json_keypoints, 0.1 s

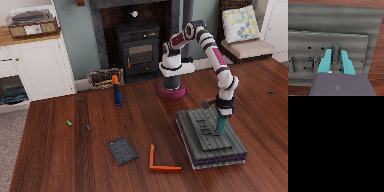R 494 41 877, 0 0 -100, 99 -16 0, 17. Camera 1127 -416 1604, -79 17 -59, 25 97 -5
{"arm": {"points": [493.3, 41.0, 997.3, 475.4, 44.1, 877.2, 512.2, 38.3, 877.4]}}

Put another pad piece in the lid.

{"arm": {"points": [492.2, 40.5, 1004.3, 474.1, 43.5, 884.3, 510.9, 37.7, 884.4]}}
